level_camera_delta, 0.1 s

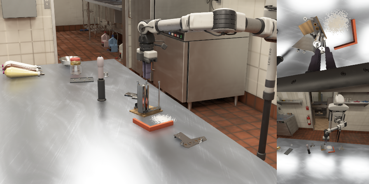R 36 450 1682, 0 100 0, 48 0 -88, 13. Base. Camera 648, 0 30 95, 100 1 0

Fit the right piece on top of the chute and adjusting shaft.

R507497500500511500500 B500500500
